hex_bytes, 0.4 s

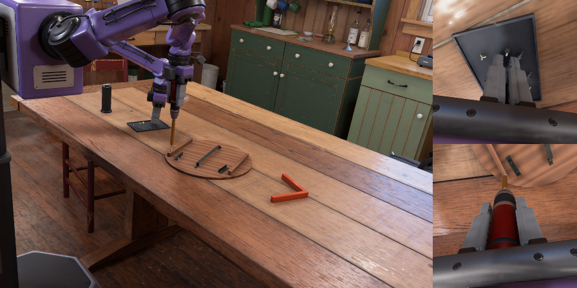R -85 430 1366, 0 100 0, 75 0 -66, 31. L -178 613 1653, -11 99 -2, 17 0 -99, 8. Base. Camera 639, 5 38 92, 99 -12 0

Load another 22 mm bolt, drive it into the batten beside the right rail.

806801835800800800FFF800800800800800800E7D800800800
